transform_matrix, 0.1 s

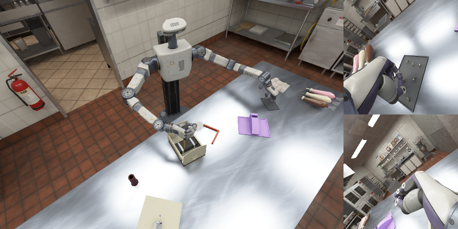R 727 -118 273, 3 100 -6, 99 -2 16, 0, tips 17 32 122, 22 43 123, 5 41 122, -10 39 75, -21 37 73. L 553 674 24, 4 4 -100, -86 -51 -5, 0, tips 17 -38 106, 19 -52 108, 6 -43 71, -10 -41 63, -21 -40 57. Base. Camera 1259 -408 1075, -64 18 -75, 34 94 -7
right matrix: -0.158 0.987 0.030 0.727 0.061 -0.021 0.998 -0.118 0.986 0.159 -0.057 0.273; gripper: 0.000; thumb: 0.017 0.032 0.122; index: 0.022 0.043 0.123; middle: 0.005 0.041 0.122; ring: -0.010 0.039 0.075; little: -0.021 0.037 0.073
left matrix: 0.509 -0.860 0.036 0.553 -0.860 -0.508 0.038 0.674 -0.014 -0.050 -0.999 0.024; gripper: 0.000; thumb: 0.017 -0.038 0.106; index: 0.019 -0.052 0.108; middle: 0.006 -0.043 0.071; ring: -0.010 -0.041 0.063; little: -0.021 -0.040 0.057
base: 0.000 0.000 0.000

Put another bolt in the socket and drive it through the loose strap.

right matrix: -0.237 0.971 0.012 0.705 0.143 0.022 0.989 -0.101 0.961 0.236 -0.144 0.261; thumb: 0.018 0.036 0.122; index: 0.021 0.040 0.121; ring: -0.010 0.041 0.066; little: -0.020 0.039 0.060
left matrix: 0.411 -0.905 0.107 0.558 -0.911 -0.402 0.097 0.637 -0.044 -0.137 -0.990 0.033; thumb: 0.018 -0.039 0.106; index: 0.019 -0.051 0.108; ring: -0.010 -0.041 0.062
